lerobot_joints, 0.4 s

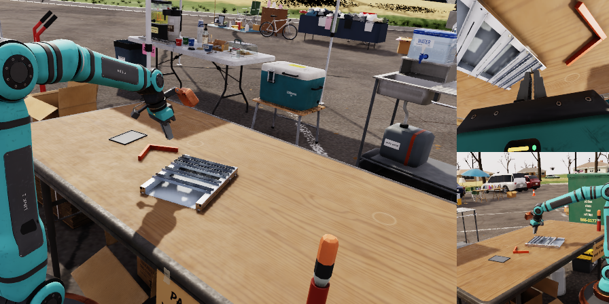R joints -19 -3 111 -12 54 34, 666 172 141, 36 -6 -93, 15 99 -1, 6. Base. Camera -182 -840 659, 70 59 -40, 67 -74 8
{"j1.pos": -19.4, "j2.pos": -2.8, "j3.pos": 110.6, "j4.pos": -11.9, "j5.pos": 54.0, "j6.pos": 33.8, "grip.pos": 5, "forward.pos": 0.0, "left.pos": 0.0, "turn_left.pos": 0.0}

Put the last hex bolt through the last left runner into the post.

{"j1.pos": -15.9, "j2.pos": -15.5, "j3.pos": 128.9, "j4.pos": -10.1, "j5.pos": 26.6, "j6.pos": 14.1, "grip.pos": 0, "forward.pos": 0.0, "left.pos": -0.2, "turn_left.pos": 0.0}
